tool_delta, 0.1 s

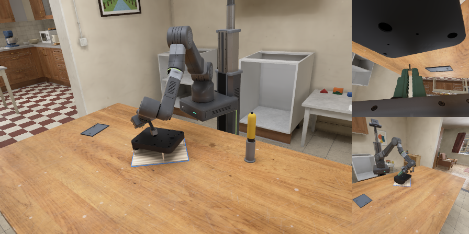R -207 496 1079, -31 65 70, -84 16 -52, 6. Base. Camera 630, -3 40 92, 100 8 0

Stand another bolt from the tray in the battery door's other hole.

R527481464492487498498
